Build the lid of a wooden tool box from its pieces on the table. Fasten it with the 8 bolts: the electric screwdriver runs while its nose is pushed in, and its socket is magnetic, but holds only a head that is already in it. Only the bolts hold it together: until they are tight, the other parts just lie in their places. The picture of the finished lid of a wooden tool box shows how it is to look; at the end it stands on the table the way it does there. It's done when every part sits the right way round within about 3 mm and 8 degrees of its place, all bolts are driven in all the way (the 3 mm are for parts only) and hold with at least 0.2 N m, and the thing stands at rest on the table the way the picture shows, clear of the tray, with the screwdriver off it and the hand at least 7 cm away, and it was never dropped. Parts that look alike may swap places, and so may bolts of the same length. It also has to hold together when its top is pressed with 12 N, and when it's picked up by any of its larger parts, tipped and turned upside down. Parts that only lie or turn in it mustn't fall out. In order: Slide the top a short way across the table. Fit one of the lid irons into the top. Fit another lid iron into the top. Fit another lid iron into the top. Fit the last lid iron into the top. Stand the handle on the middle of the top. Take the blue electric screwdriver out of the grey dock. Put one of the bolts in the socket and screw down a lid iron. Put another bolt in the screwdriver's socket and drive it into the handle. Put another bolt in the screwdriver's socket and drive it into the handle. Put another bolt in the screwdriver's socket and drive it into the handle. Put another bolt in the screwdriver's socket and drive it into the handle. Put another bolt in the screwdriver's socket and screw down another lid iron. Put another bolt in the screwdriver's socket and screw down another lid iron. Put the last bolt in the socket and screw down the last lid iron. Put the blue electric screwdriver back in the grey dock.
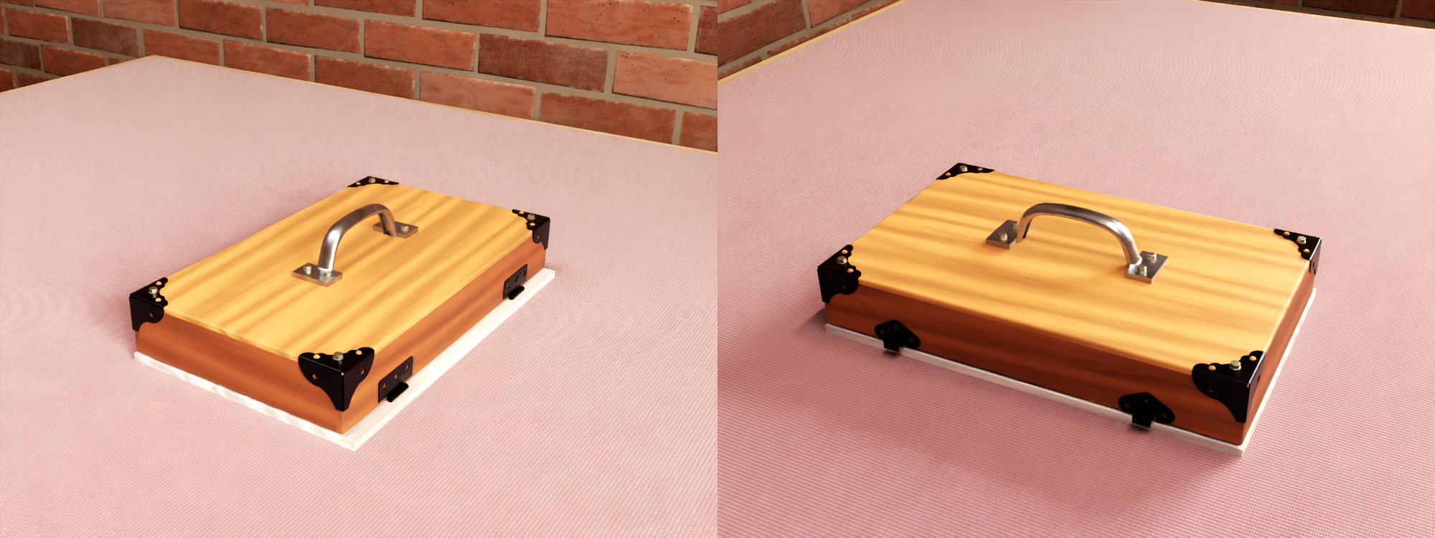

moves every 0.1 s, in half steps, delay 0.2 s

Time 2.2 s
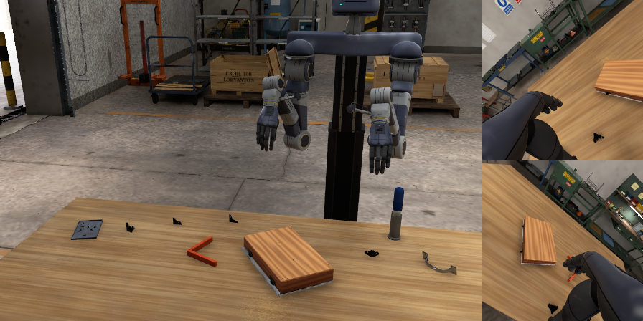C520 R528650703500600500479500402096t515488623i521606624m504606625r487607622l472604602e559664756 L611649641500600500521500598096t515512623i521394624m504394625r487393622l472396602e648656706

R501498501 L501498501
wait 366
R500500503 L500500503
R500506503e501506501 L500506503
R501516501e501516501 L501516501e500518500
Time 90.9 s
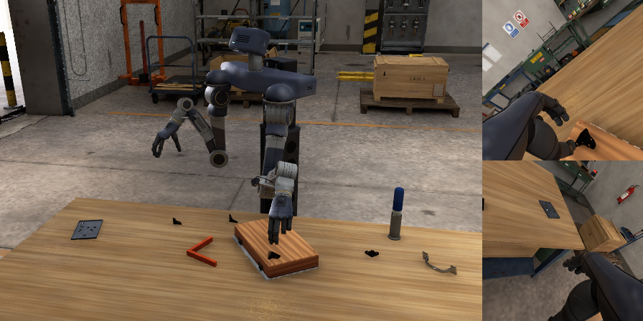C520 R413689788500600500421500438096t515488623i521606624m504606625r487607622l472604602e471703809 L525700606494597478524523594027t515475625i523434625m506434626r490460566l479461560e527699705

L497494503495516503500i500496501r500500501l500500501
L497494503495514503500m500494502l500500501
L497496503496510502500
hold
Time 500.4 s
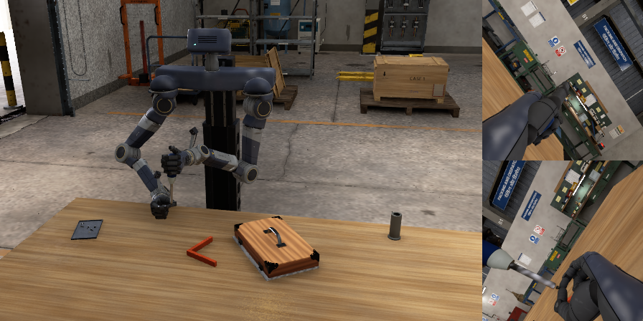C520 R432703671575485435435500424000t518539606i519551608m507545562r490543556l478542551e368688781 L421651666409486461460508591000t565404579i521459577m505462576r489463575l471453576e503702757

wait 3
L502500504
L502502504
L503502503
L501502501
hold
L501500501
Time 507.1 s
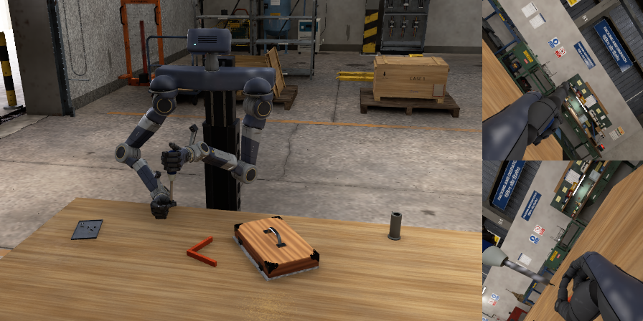C520 R432703671575485435435500424000t518539605i520550607m507545562r490543556l478542551e368688781 L421648666409485460459508591000t565404579i521459577m505462576r489463575l471453576e501702757

hold
hold
hold
hold
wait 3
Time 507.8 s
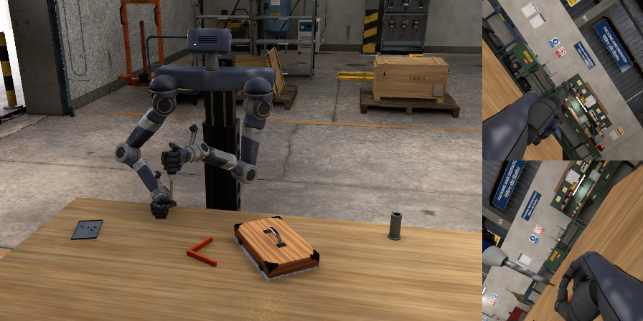C520 R432703671575485435435500424000t518539605i520550607m507545562r490543556l478542551e368688781 L421648666409485460459508591000t565404579i521459577m505462576r489463575l471453576e501702757

hold
hold
hold
hold
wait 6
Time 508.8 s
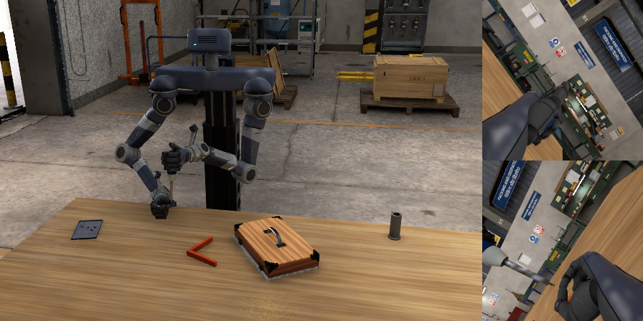C520 R432703671575485435435500424000t518539605i520550607m507545562r490543556l478542551e368688781 L421648666409485460459508591000t565404579i521459577m505462576r489463575l471453576e501702757

hold
hold
hold
hold
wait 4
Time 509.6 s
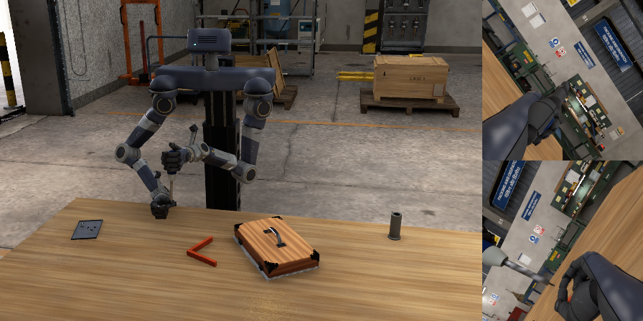C520 R432703671575485435435500424000t518539605i520550607m507545562r490543556l478542551e368688781 L421648666409485460459508591000t565404579i521459577m505462576r489463575l471453576e501702757

hold
hold
hold
hold
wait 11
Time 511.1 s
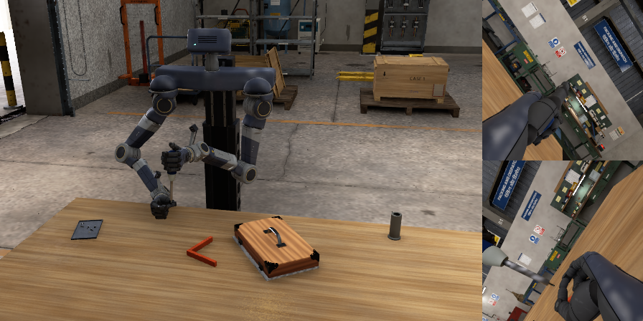C520 R432703671575485435435500424000t518539605i520550607m507545562r490543556l478542551e368688781 L421648666409485460459508591000t565404579i521459577m505462576r489463575l471453576e501702757

hold
hold
hold
hold
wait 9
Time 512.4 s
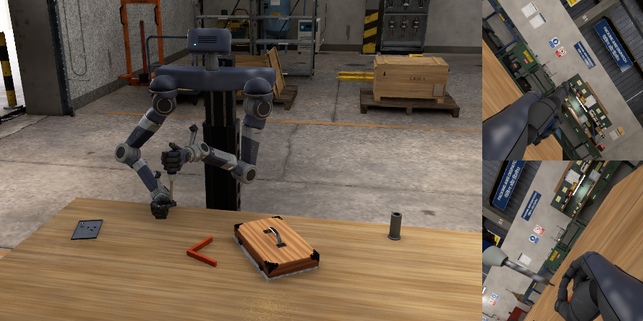C520 R432703671575485435435500424000t518539605i520550607m507545562r490543556l478542551e368688781 L421648666409485460459508591000t565404579i521459577m505462576r489463575l471453576e501702757

hold
hold
hold
hold
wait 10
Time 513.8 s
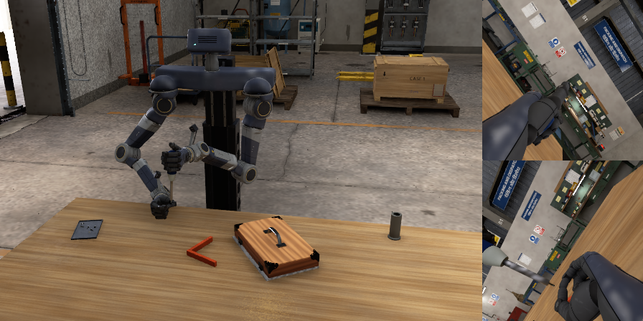C520 R432703671575485435435500424000t518539605i520550607m507545562r490543556l478542551e368688781 L421648666409485460459508591000t565404579i521459577m505462576r489463575l471453576e501702757

hold
hold
hold
hold
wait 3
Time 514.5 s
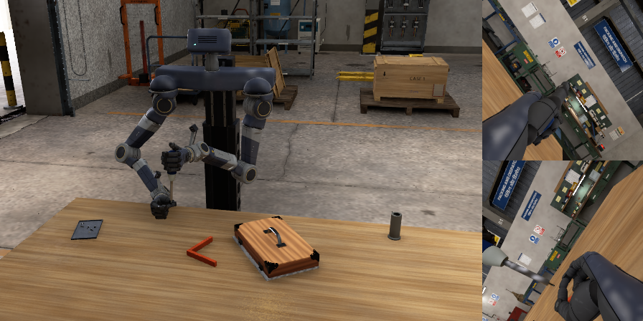C520 R432703671575485435435500424000t518539605i520550607m507545562r490543556l478542551e368688781 L421648666409485460459508591000t565404579i521459577m505462576r489463575l471453576e501702757

hold
hold
hold
hold
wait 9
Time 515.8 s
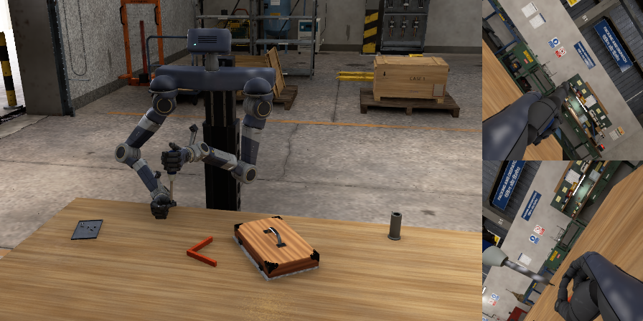C520 R432703671575485435435500424000t518539605i520550607m507545562r490543556l478542551e368688781 L421648666409485460459508591000t565404579i521459577m505462576r489463575l471453576e501702757

hold
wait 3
R503498503499498501500 L503494503
R510496504499492504500 L507480501
R519494506497486506500 L518472495
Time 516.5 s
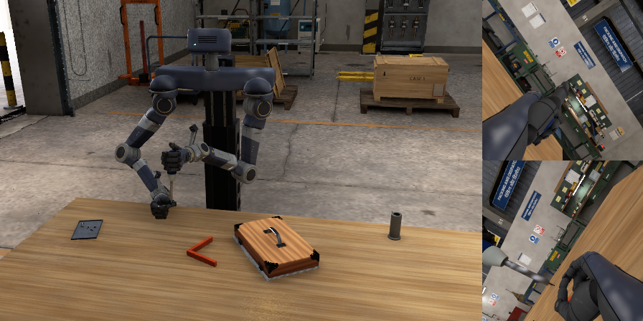C520 R432703671575485436435499424000t518539605i520550607m507545562r490543556l478542551e368688781 L421648666409485460459508591000t565404579i521459577m505462576r489463575l471453576e501702756

R526492507498480509500 L542480483500502497500
R530492508498474509500 L564492474
R536490508496470510500 L582496466500502497500
R540490509496468513500 L590496462
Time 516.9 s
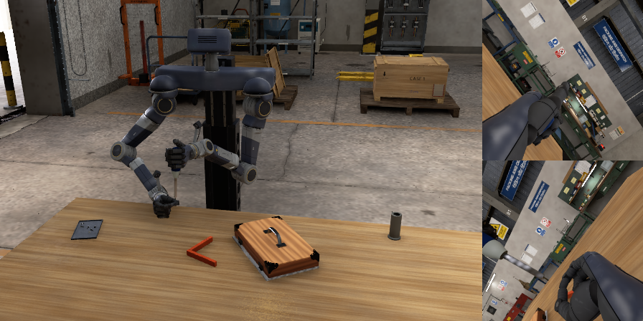C520 R437701673585488448447495415000t518539605i520550607m507545562r490543556l478542551e362683775 L429644662409486461460508591000t565404579i521459577m505462576r489463575l471453576e504702755

R543488512497466516500 L591496461500502497500
R547486513498468520500 L591498461
R553484513500470521500 L591500461500502497500
R559484512503472524500 L593500462498502496500
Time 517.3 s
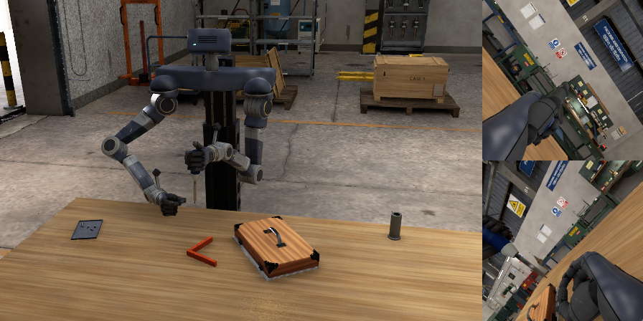C520 R448699676596500473473488405000t518539605i520550607m507545562r490543556l478542551e357673763 L451644652408488462461508592000t565404579i521459577m505462576r489463575l471453576e510703753

R566484513503474527500e497462449 L594502461
R572484513504478528500 L591502461499502499500
R579484514506484529500 L587506462500504497500
R582482517506490529500 L582506466
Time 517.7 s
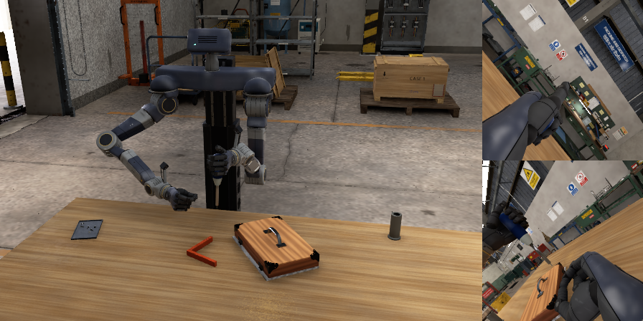C520 R461697679598517489492487401000t518539605i520550607m507545562r490543556l478542551e356666753 L468645644408488463462510592000t565404579i521459577m505462576r489463575l471453576e514702749

R572482519506494524500 L568504472
R558486517504498520500e600616562 L554504479499500499500
R552490511504502520500 L548506479
R557492511507504519500e599562516 L554510476500502497500
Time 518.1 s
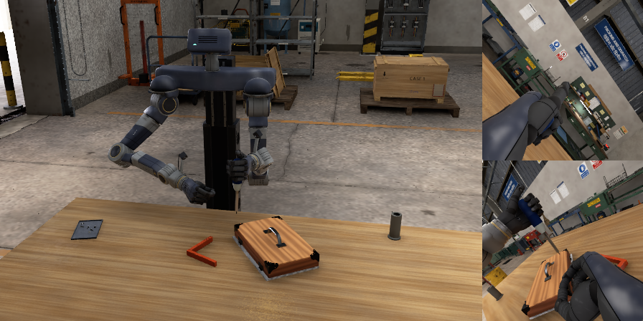C520 R476694682594535496499490401000t518539605i520550607m507545562r490543556l478542551e372688763 L484647638407489464463511592000t565404579i521459577m505462576r489463575l471453576e517701744

R572492513508510521500e594540490 L565512469
R585492516508516524500e580520461 L575514467500502497500m500499493
R590490519507522522500e569500435 L579514466e528486463
R589486518505528518500e564482413 L582516466501500496500
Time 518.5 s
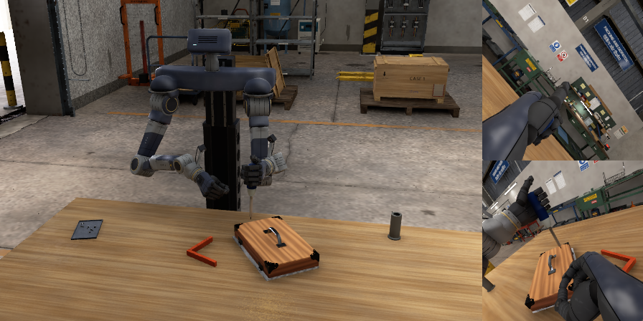C520 R491694684586550493494495400000t518539605i520550607m507545562r490543556l478542551e392697762 L497650631407490466465511593000t565404579i521459577m505462576r489463575l471453576e520699738

R585484516502532513500e573474415 L579518466500500494500r500499494
R577486515499532510500 L575516467
R566490516500530506500 L561520474500502497500
R555492517500528503500 L546526482
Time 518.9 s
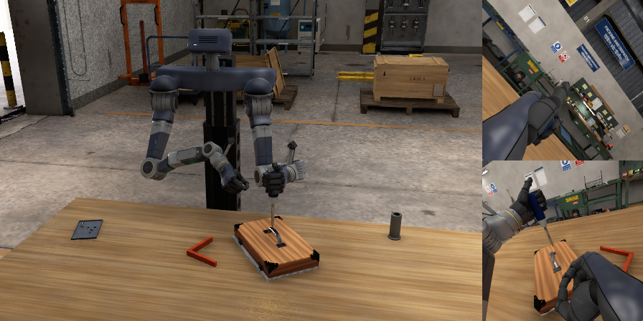C520 R509692687576560476473496404000t518539605i520550607m507545562r490543556l478542551e408693745 L515655623406492466466512593000t565404579i521459577m505462576r489464575l471453576e526695730

R543494515500522503500 L522534490m500498493
R533496511499518501500 L505536497
R525496509499514501500 L497534503
R520496507500510500500 L496526504
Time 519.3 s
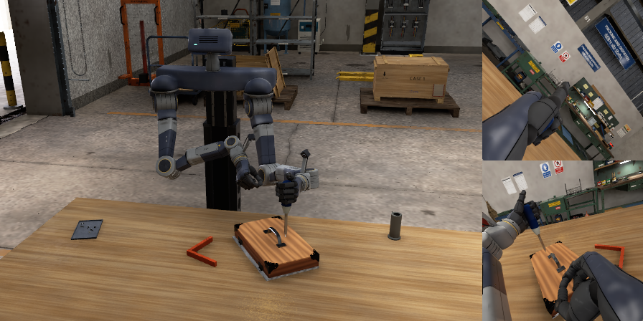C520 R519691688570561463456496410000t518539605i520550607m507545562r490543556l478542551e423689739 L522662620406492467466512593000t564404579i521459577m505462576r489464575l471453576e528694728

R512498505500506500500 L497512503
hold
R497498503
hold
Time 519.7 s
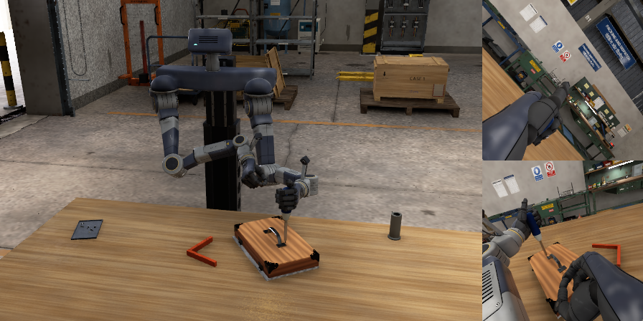C520 R522690689568562459452495413000t518539605i520550607m507545562r490543556l478542551e428687738 L522666620406492467466512593000t564404579i521459577m505462576r489464575l471453576e527694729

hold
L497498503
hold
hold
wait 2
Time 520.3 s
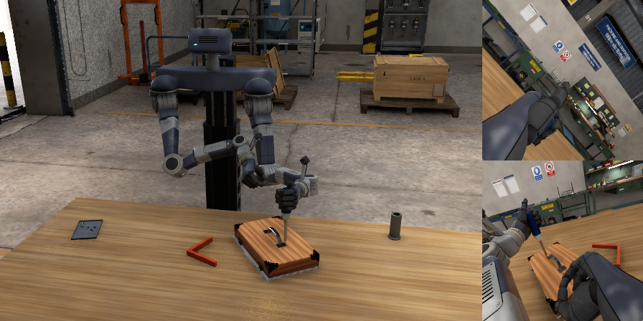C520 R522690689568562460452495413000t518539605i520550607m507545562r490543556l478542551e427687738 L521666620406492467466512593000t564404579i521459577m505462576r489464575l471453576e527694729

hold
hold
hold
hold
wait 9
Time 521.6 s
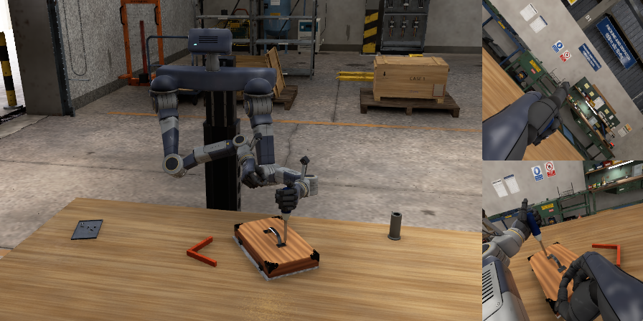C520 R522690689568562460452495413000t518539605i520550607m507545562r490543556l478542551e427687738 L521666620406492467466512593000t564404579i521459577m505462576r489464575l471453576e527694729

hold
hold
hold
hold
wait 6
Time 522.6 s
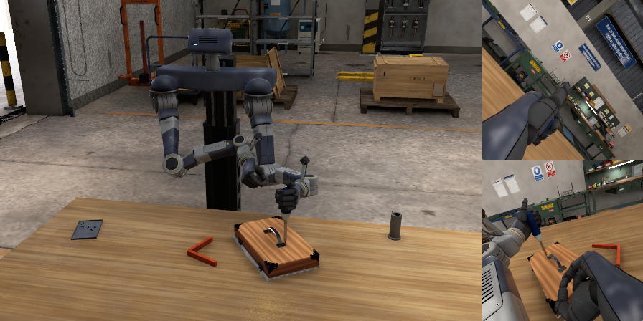C520 R522690689568562460452495413000t518539605i520550607m507545562r490543556l478542551e427687738 L521666620406492467466512593000t564404579i521459577m505462576r489464575l471453576e527694729

hold
hold
hold
hold
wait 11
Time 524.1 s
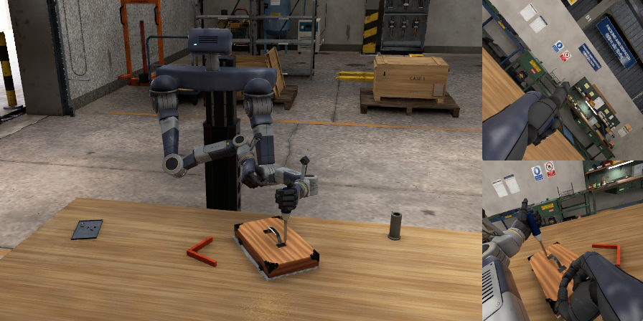C520 R522690689568562460452495413000t518539605i520550607m507545562r490543556l478542551e427687738 L521666620406492467466512593000t564404579i521459577m505462576r489464575l471453576e527694729

L496498502
L490500502
L490502502
L495502503
L497502503
L500502503
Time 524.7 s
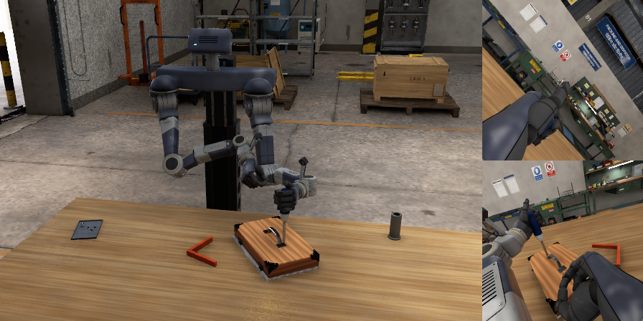C520 R522690689568562460452495413000t518539605i520550607m507545562r490543556l478542551e427687738 L520667620406492467466512593000t564404579i521459577m505462576r489464575l471453576e527695729

L500502503
L499504501
hold
L499506501
hold
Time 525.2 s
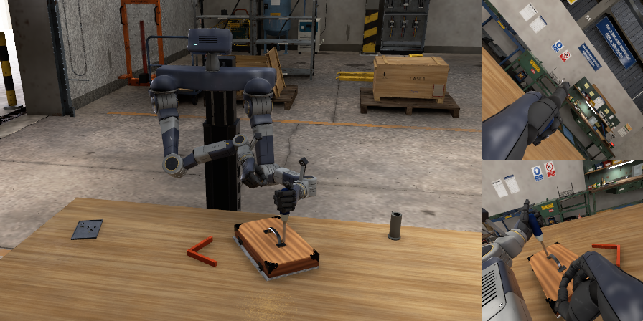C520 R522690689568562460452495413000t518539605i520550607m507545562r490543556l478542551e427687738 L520668620406492467466513593000t564404579i521459577m505462576r489464575l471453576e527694729

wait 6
L500496503
L500488503
L500488503
hold
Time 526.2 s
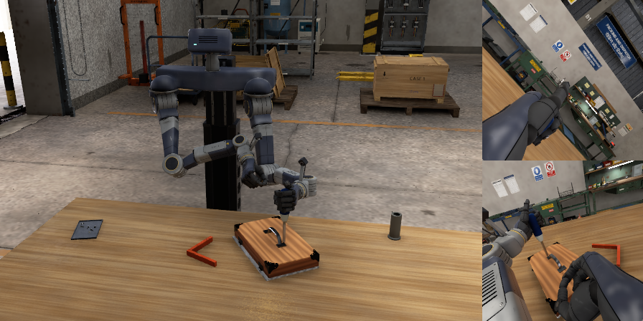C520 R522690689568562460452495413000t518539605i520550607m507545562r490543556l478542551e427687738 L520667619406493467466512593000t564404579i521459577m505462576r489464575l471453576e527694729

hold
hold
hold
hold
hold
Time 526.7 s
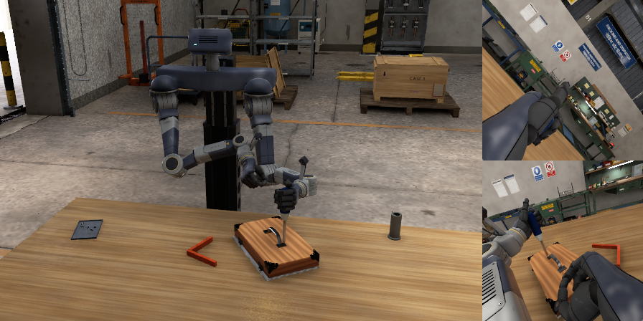C520 R522690689568562460452495413000t518539605i520550607m507545562r490543556l478542551e427687738 L520666620406492467466512593000t564404579i521459577m505462576r489464575l471453576e527694729

hold
hold
hold
hold
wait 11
